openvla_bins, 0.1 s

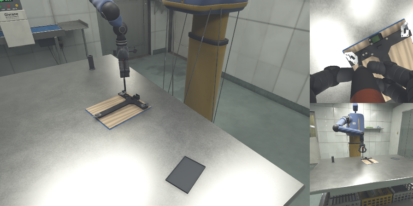R -181 -163 1222, 1 88 47, 24 45 -86, 20, tips 0 -23 158, 15 18 160, -15 21 160. Base. Camera 669, 0 -84 -54

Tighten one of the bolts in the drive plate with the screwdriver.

127 129 131 128 128 128 8 128 128 128 128 128 128 128 128 128 128 128 128
